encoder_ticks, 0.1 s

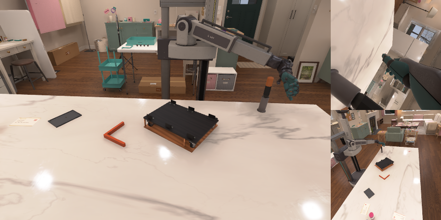R joints -66 73 211 -77 -77 20, 518 521 140, 56 -78 -28, 79 61 -9, 0, tips 64 96 79, 24 88 110, 5 92 116, -14 87 111, -33 76 96. Torso joints 685. Base. Camera 1474 -27 573, -85 -8 -52, -9 100 -1
1301,2879,211,1177,1170,2277,0,64,96,79,24,88,110,5,92,116,-14,87,111,-33,76,96,685,0,0,2048

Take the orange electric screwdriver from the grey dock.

1297,2873,201,1176,1144,2290,0,64,95,80,24,89,110,5,93,116,-14,87,111,-33,77,96,685,0,0,2048
